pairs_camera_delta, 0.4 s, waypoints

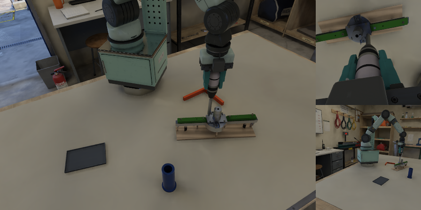R 186 -71 715, 7 73 68, -100 5 5, 37. Camera 670, -7 -73 -68

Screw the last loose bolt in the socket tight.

position x=+7 y=-54 z=-52 grip=-10
